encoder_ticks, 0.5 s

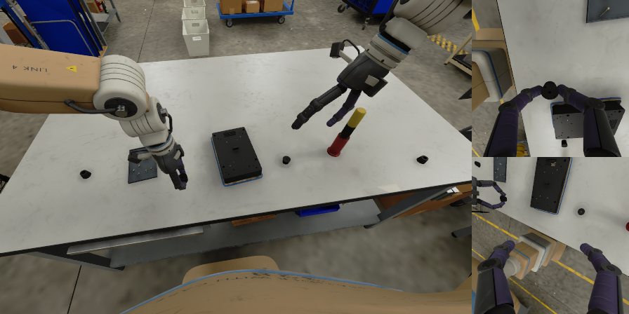R joints 130 48 -117 108 -62 36 -132, 383 -242 275, -1 39 -92, 30 -88 -37, 110, tips 0 -68 146, 0 58 147. L joints 103 9 -117 94 -59 10 -1, 392 99 97, 0 -9 -100, 100 6 0, 21, tips 0 18 146, 0 -19 146. Torso joints 480. Base. Head -8 54. Camera 96 -13 579, 58 -8 -81, -15 -99 0
3528,2594,715,3272,1338,2460,551,110,0,-68,146,0,58,147,3224,2149,722,3116,1372,2164,2032,21,0,18,146,0,-19,146,480,0,0,2048,1952,2661

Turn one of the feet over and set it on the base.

3260,2723,835,3242,1639,2501,805,72,0,-50,146,0,36,147,3144,2417,856,3203,1585,2215,2023,6,0,10,143,0,-5,141,485,0,0,2048,1952,2661
